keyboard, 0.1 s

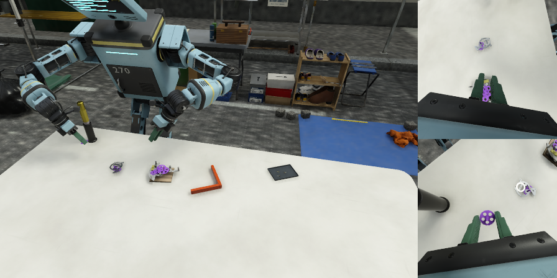R -601 727 994, 45 89 6, 63 -27 -73, 33. L -246 659 917, -57 82 -7, 42 37 83, 15. Base. Camera 818, 0 59 81, 100 1 0

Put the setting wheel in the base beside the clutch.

R> d2 r4 w1 k2 q5 l3 x33 L> a19 r4 w8 k3 e3 j2
